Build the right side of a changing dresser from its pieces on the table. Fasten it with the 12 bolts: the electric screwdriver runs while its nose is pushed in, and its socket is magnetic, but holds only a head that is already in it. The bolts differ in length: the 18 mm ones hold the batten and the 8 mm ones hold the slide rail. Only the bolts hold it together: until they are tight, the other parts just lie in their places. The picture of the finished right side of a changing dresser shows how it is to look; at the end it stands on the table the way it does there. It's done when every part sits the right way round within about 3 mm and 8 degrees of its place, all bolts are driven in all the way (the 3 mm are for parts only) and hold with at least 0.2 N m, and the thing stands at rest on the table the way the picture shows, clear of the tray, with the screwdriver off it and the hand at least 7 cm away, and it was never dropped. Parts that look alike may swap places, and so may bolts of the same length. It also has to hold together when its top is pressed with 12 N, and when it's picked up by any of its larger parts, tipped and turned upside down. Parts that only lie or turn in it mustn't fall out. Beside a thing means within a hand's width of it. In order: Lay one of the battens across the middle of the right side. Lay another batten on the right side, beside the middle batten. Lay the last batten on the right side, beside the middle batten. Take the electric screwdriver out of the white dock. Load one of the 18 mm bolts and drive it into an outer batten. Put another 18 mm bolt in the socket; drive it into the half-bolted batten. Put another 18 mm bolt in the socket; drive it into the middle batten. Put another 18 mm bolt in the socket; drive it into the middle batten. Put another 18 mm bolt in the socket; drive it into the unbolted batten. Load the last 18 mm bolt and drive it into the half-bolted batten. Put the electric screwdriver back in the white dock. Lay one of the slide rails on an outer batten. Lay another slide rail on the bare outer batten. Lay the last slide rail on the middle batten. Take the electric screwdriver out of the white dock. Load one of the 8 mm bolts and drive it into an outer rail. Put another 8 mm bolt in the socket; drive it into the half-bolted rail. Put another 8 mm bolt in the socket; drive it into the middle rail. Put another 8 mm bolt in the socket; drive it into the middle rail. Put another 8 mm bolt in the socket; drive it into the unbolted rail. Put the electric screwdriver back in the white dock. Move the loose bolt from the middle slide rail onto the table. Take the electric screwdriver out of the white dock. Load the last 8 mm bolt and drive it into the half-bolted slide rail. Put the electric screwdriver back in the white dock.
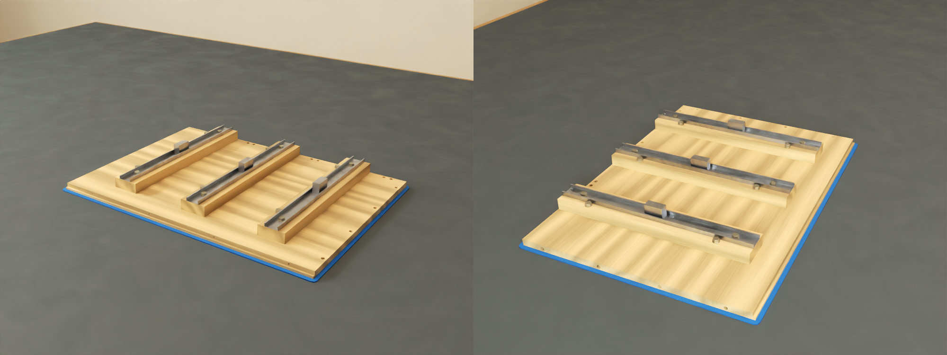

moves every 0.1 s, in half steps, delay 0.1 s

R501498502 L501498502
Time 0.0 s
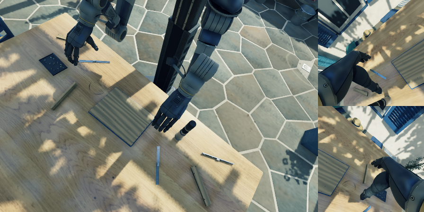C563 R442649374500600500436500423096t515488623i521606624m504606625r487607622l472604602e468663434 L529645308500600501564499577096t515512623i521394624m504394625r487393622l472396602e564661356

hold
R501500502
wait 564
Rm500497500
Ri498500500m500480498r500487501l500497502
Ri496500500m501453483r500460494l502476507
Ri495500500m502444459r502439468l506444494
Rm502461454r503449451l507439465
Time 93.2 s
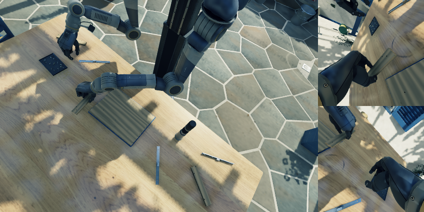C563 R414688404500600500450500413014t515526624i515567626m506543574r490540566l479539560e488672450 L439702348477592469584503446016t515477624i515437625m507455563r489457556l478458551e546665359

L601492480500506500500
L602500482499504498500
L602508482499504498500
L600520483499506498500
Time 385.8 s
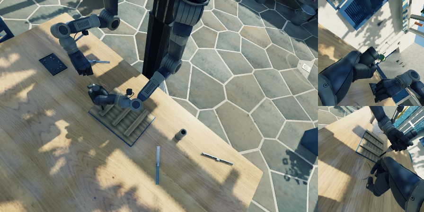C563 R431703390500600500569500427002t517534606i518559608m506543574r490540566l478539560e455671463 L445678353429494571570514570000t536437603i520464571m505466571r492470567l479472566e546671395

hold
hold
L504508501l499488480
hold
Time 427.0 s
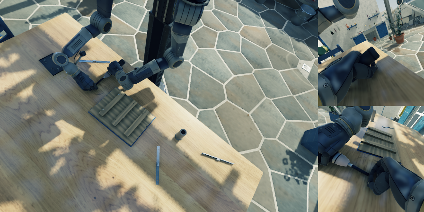C563 R437727382524595521569498427000t518540606i519553608m507545562r490543556l478542551e445667450 L466728421492586550562543435000t535437603i520464571m505466571r491471566l479472566e549671406

L498496490
hold
R508502505 L499494492i502492484
hold
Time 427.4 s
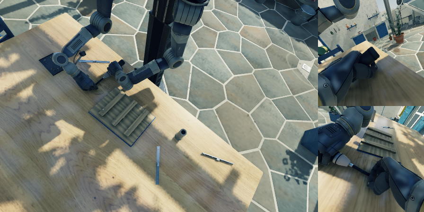C563 R437727382524595521569498427000t518540606i519553607m507545562r490543556l478542551e445667450 L466728420492586550562544434000t535437603i520464571m505466571r491471566l479472566e549671405

R508500505
L501496496r499487490
L502496499
Rt502507497 L503498501
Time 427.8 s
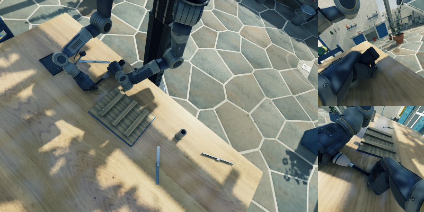C563 R437727382525595521569498427000t518540606i519553608m507545562r490543556l478542551e445667450 L466728420492586550562544434000t535437603i520464571m505466571r491470567l479472566e549671406

R506500506 L504498501l498488480
Lm500492486r499488489
Rt501505497i501495497 L502496499
Rt500501499i500498499 Li501492484l499488480
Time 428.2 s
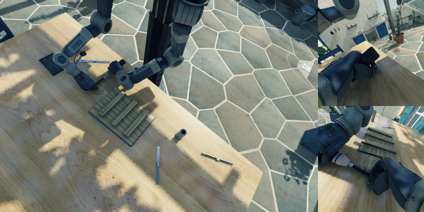C563 R438727383525595521569498428000t518540606i519553608m507545562r490543556l478542551e446668450 L467728421492586550562543435000t535437603i520464571m505466571r492470567l479472565e549671407

Rt500499500i500501500
Rt500497500i500502500
Rt500496500i499504500 Lr498488489
Rt500496500i499504500
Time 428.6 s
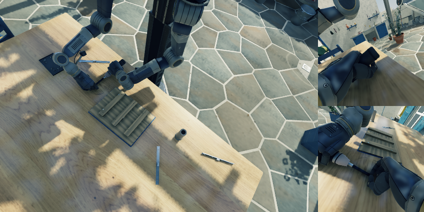C563 R438727383525595521569499428000t517539606i519554608m507545562r490543556l478542551e446668451 L467728421492586550562543435000t535437603i520464571m505466571r492470567l479472565e549671407

Rt500498500
Ri500502500
Ll500488480
Ri500500499
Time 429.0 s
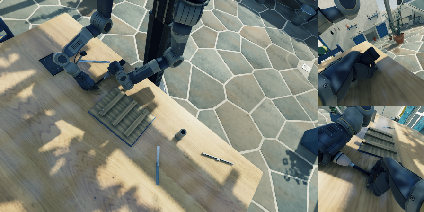C563 R438727383525594522569499428001t517536606i518558608m507545562r490543556l478542551e446668451 L467728421492586550562543435000t535437603i520464571m505466571r491471566l479472565e549671407

Ri500501500m500499504r500498503l501498502 Ll499488480
R501496502m500498507r500499503l500499503 L506494506
R501490502m500499507l500499502 L513490512
R501478502t500499500m500500506r500497504l501499505 L517480517
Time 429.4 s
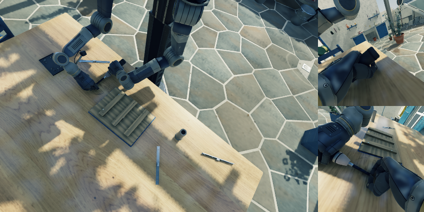C563 R438727383525594522569499428000t517536606i518559608m507543567r490542559l478541553e446668451 L468727421492586550562544435000t535437603i520464571m505466571r491471566l479472565e549671408

R501466502m500500505r500497504l501499504 L518472519
R503458501t500499501r500498504l500500503 L517468517
R503460501l500500502 L516468514e501492538
R501478502r500500502 L509480507m501492486
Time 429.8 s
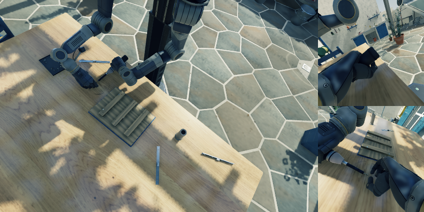C563 R438719383524595521569498428001t517535606i518559608m507543573r490539563l478540557e446668452 L471721425492586550562544435000t535437603i520464571m505466571r491471566l479472565e550669418

R501494502m499500501
Rr500500502l501500501
Rr500501501
Rr500501501
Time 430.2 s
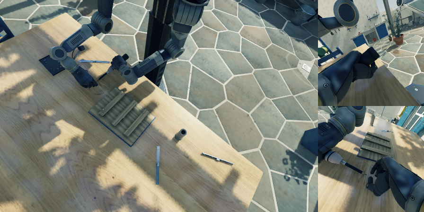C563 R438718383525594522569499428002t517535607i518559608m506543574r490539565l479539559e447668452 L472720426492586550562544435000t535437603i520464571m506466571r491471566l479472565e550668421

R503498501 Lm500492486
hold
hold
hold
Li502492484
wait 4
Lm499492486
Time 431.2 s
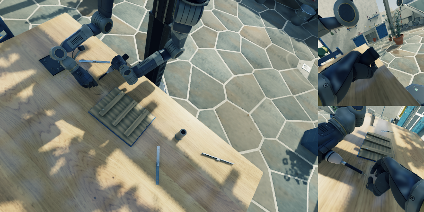C563 R438717383525594522569499428002t517535607i519559608m506543574r490540566l479540559e447668452 L472720426492586550562544435000t535437603i520464571m506466571r491471566l479472565e550669421

hold
hold
hold
hold
Li501492484
Ll500488480
Lm500492486
hold
hold
Ll499488480
hold
hold
hold
hold
Lm501492486
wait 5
Lm500492486
hold
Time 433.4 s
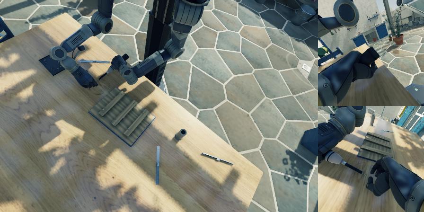C563 R438717383525594522569499428002t517535607i519559608m506543574r490540566l479540559e447668452 L472720426492586550562544435000t535437603i520464571m506466571r491471566l479472565e550669421

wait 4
Li502492484
R499494504497500503500 L501486497500498500500
R495486508495500508500 L504472492504498499500m499492486
R488470515488500515500 L505450485511494496500
R485456523482500519500 L508428476519488493500
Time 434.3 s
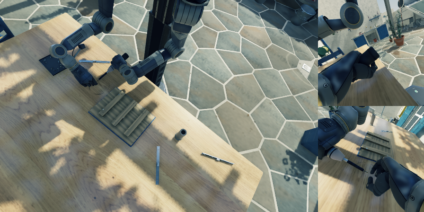C563 R437715384520596518569499428002t517535607i518559608m506543574r490540566l479540559e448669453 L472716424492585553564545437000t535437603i520464571m505466571r491471566l479472565e550668421

R482450526480500522500 L509416467526484490500
R482450526481500524500 L510410458532480488500
R486462520484500521500 L512410451534480488500
R491478512490500512500 L513412448536480487500e482502496
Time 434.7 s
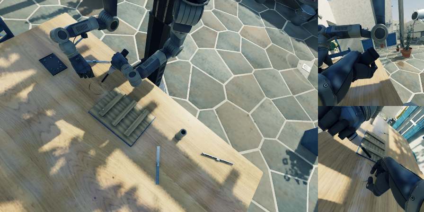C563 R432705389503600503569500427002t517535607i518559608m506543574r490540566l479540559e454671460 L474697417490572569575551458000t535437603i520464571m505466571r491471566l479472565e549668423

R496488506 L514414446536480487500m500492486r499487490
L516416443536480489500
L519420440536480487500i501492484
L520424438536478487500
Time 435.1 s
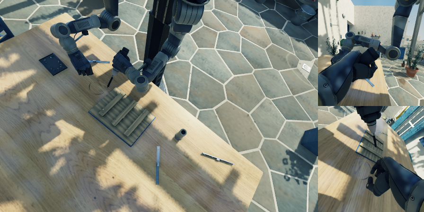C563 R430703390500600500569500427002t517535607i518559608m506543574r490540566l479540559e456671462 L476677405483551584585551486000t535437603i520464571m505466571r491470567l479472565e545669421

L520428433536478487500
L523434428538478486500
L523444422541476485500
L524458419543474484500r498488489
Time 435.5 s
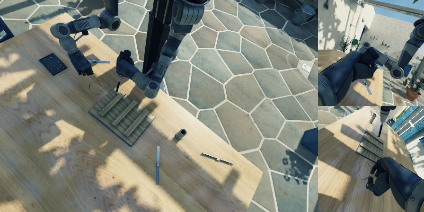C563 R431703390500600500569500427002t517535607i518559608m506543574r490540566l479540559e456671462 L481661389472527592590542515000t535437603i520464571m505466571r491470567l479472565e543670417

L525486421543474484500
L524516425543474484500m501492486
L518538443534480488500
L512552464523486492500
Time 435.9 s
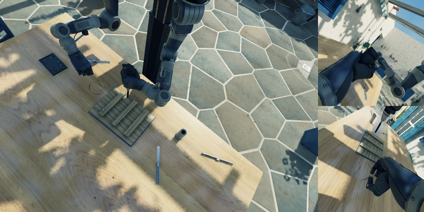C563 R431703390500600500569500427002t517535607i518559608m506543574r490540566l479540559e456671462 L485660371455500589587521544000t535437603i520464571m506466571r491471567l479472565e542671413

L508550482511492496500
L503540497503498497500
L501526502
L501514502497500499500
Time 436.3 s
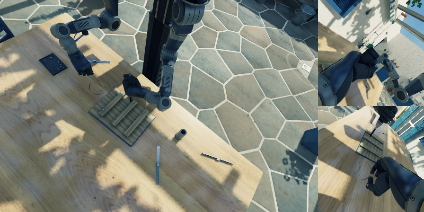C563 R431703390500600500569500427002t517535607i519559608m506543574r490540566l479540559e456671462 L486670367451493587586514550000t535437603i520464571m506466571r491471567l479472565e542671412

Lm500492486l498488480
L501500502
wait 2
Ll499488481
Ll500488480
hold
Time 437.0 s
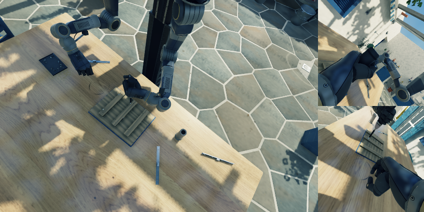C563 R431703390500600500569500427002t517535607i518559608m506543574r490540566l479540559e456671462 L486671367451493587586514550000t535437603i520464571m506466571r491471567l478472565e543671411

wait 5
Lr499488489
Lm499492486
hold
hold
Li502492484
Ll499488481
hold
Lm500492486
hold
hold
hold
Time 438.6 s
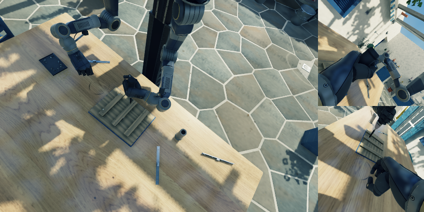C563 R431703390500600500569500427002t517535607i518559608m506543574r490540566l479540559e456671462 L486671367451493587586514550000t535437603i520464571m505466571r491471566l479472565e543671411

hold
hold
hold
Lm501492486
hold
hold
hold
hold
hold
hold
Lm500492486
Li501492484
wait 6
Lm499492486
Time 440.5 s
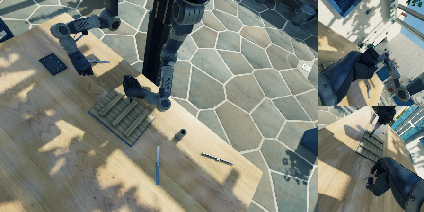C563 R431703390500600500569500427002t517535607i518559608m506543574r490540566l479540559e456671462 L486671367451493587586514550000t535437603i520464571m505466571r491470567l479472565e543671411

Lr498488490
hold
hold
hold
Lm500492486
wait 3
L501500504
L500502506499500496500l499488480
L500504506m501492486r499488489
L501504504
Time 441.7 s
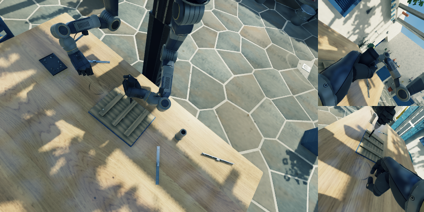C563 R431703390500600500569500427002t517535607i518559608m506543574r490540566l479540559e456671462 L486672368451494587586513550000t535437603i520464571m505466571r491470567l479472565e542671412

L501506504
L501506502
L501504502
L501504502
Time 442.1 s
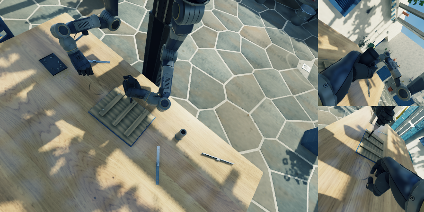C563 R431703390500600500569500427002t517535607i518559608m506543574r490540566l479540559e456671462 L486673368451494587586513550000t535437603i520464571m506466571r491470566l479472565e542671412

L501504502
Lm500492486
L500504500
L503506501
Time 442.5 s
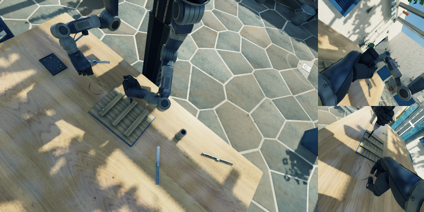C563 R431703390500600500569500427002t517535607i518559608m506543574r490540566l479540559e456671462 L486673368451495587586513550000t535437603i520464571m506466571r491470566l479472565e542671412

L503506501
L502504499
R501498502
hold
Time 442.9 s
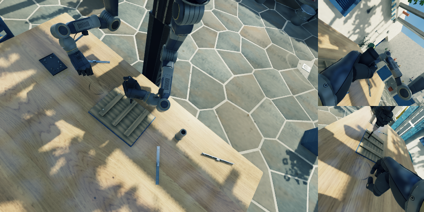C563 R431703390500600500569500427002t517535607i518559608m506543574r490540566l479540559e456671462 L486675368451494587586513550000t535437603i520464571m506466571r491470566l479472565e542671411

hold
Lm499492486r498488489
hold
hold
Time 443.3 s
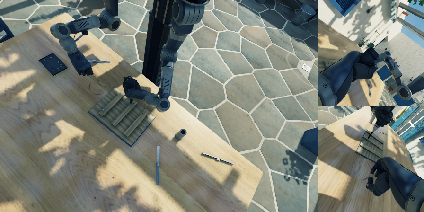C563 R431703390500600500569500427002t517535607i518559608m506543574r490540566l479540559e456671462 L486675368451494587586513550000t535437603i520464571m505466571r491471566l479472565e542671411

L503502501
L503504501
L501506502
L501506502m500492486
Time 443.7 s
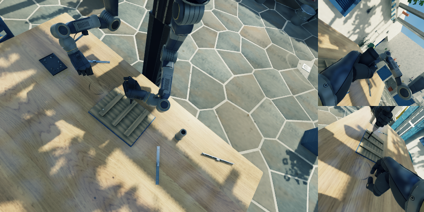C563 R431703390500600500569500427002t517535607i518559608m506543574r490540566l479540559e456671462 L486676368451494587586514550000t535437603i520464571m505466571r491471566l479472565e543671411

L501510502
L503510501i502492485
hold
hold
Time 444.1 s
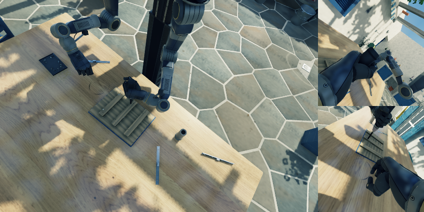C563 R431703390500600500569500427002t517535607i518559608m506543574r490540566l479540559e456671462 L486677368451495587586514549000t535437603i520464571m505466571r491471566l479472565e543671411

L502504499m500492486
hold
L502506499
hold
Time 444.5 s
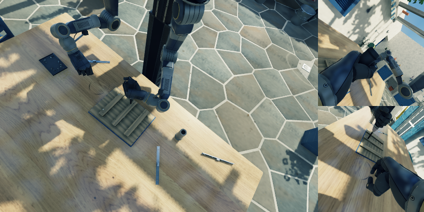C563 R430703390500600500569500427002t517535607i518559608m506543574r490540566l479540559e456671462 L486677368451495587586514549000t535437603i520464571m505466571r491471566l479472565e543671411

hold
hold
Lr499487490
L502504499
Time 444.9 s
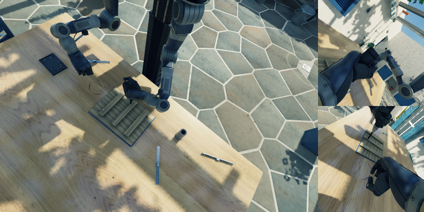C563 R430703390500600500569500427002t517535607i518559608m506543574r490540566l479540559e456671462 L486677368451495587586514549000t535437603i520464571m505466571r491471566l479472565e543671411

hold
hold
hold
L502504499r498488489
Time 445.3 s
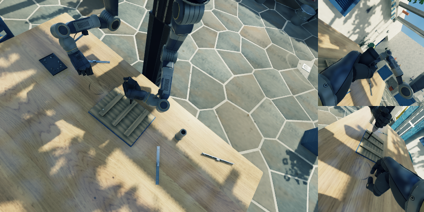C563 R430703390500600500569500427002t517535607i518559608m506543574r490540566l479540559e456671462 L486677368451495587586514549000t535437603i520464571m505466571r491470567l479472565e543671411

hold
L502506499i501492485
hold
hold
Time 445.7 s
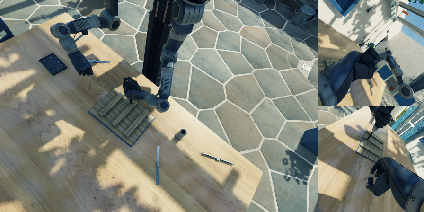C563 R431703390500600500569500427002t517535607i518559608m506543574r490540566l479540559e456671462 L486677368451495587586514549000t535437603i520464571m505466571r491470567l479472565e543671411

hold
Lm501492486l500488480
Ll499488480
hold
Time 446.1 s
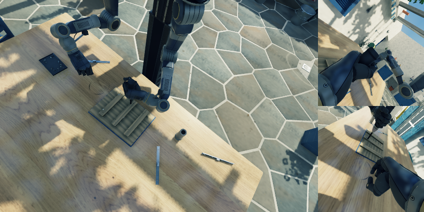C563 R430703390500600500569500427002t517535607i518559608m506543574r490540566l479540559e456671462 L486678368451495587586514549000t535437603i520464571m506466571r491470567l479472565e543671411

hold
L504506499m500492486
Ll500488480
Ll499488480
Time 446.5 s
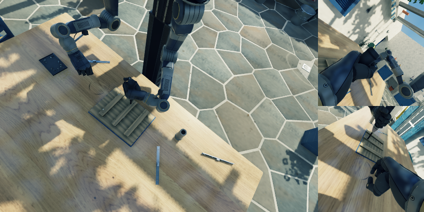C563 R430703390500600500569500427002t517535607i518559608m506543574r490540566l479540559e456671462 L486678368451495587586514549000t535437603i520464571m506466571r491470567l479472565e543671411

hold
hold
hold
L502506499m499492486
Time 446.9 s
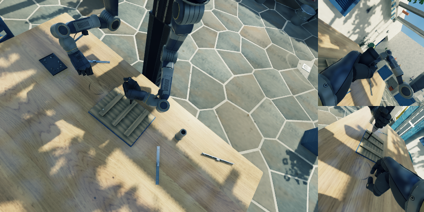C563 R430703390500600500569500427002t517535607i518559608m506543574r490540566l479540559e456671462 L486678368451495587586514549000t535437603i520464571m506466571r491470567l479472565e543671411

hold
hold
hold
hold
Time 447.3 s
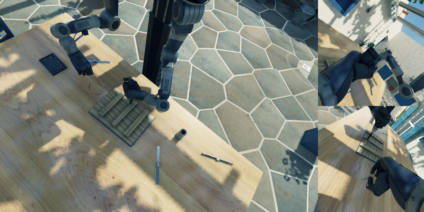C563 R430703390500600500569500427002t517535607i518559608m506543574r490540566l479540559e456671462 L486678368451495587586514549000t535437603i520464571m505466571r491470567l479472565e543671411

hold
hold
L502506499
hold
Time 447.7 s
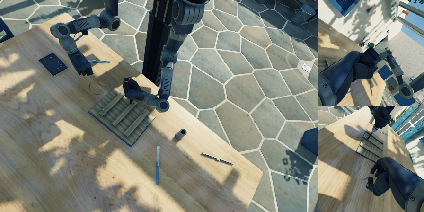C563 R430703390500600500569500427002t517535607i518559608m506543574r490540566l479540559e456671462 L486678368451495587586514549000t535437603i520464571m505466571r491470567l479472565e543671411

hold
Lm500492486
Li501492484
hold
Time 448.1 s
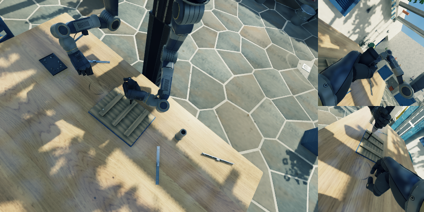C563 R430703390500600500569500427002t517535607i518559608m506543574r490540566l479540559e456671462 L486678368451495587586514549000t535437603i520464571m505466571r491470567l479472565e543671410

L502506499
hold
hold
hold
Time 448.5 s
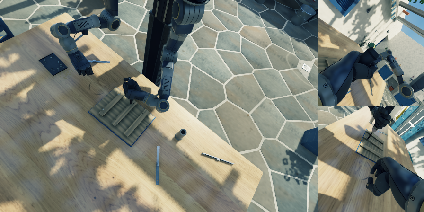C563 R431703390500600500569500427002t517535607i518559608m506543574r490540566l479540559e456671462 L486678368451495587586514549000t535437603i520464571m505466571r491470567l479472565e543671410

hold
hold
hold
hold
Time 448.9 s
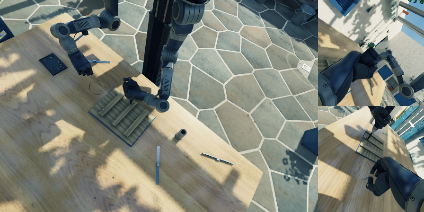C563 R430703390500600500569500427002t517535607i518559608m506543574r490540566l479540559e456671462 L486679368451495587586514549000t535437603i520464571m505466571r491470567l479472566e543671410

hold
hold
hold
hold
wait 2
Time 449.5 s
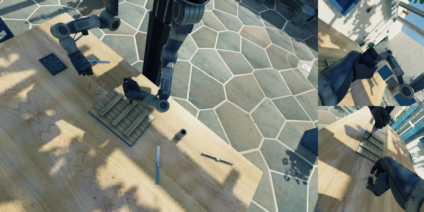C563 R430703390500600500569500427002t517535607i518559608m506543574r490540566l479540559e456671462 L486679368451495587586514549000t535437603i520464571m505466571r491470567l479472565e543671410

hold
Lr499488489
hold
hold
hold
Lm501492486
hold
hold
Lr498488489
Lm500492486
hold
hold
hold
Li502492485
hold
Lm499492486
hold
hold
hold
hold
hold
hold
hold
Li501492485
Ll499488481
hold
Lm500492486
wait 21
Li501492484
hold
hold
Lm501492486
hold
hold
Ll499488480
Lm500492486
hold
hold
hold
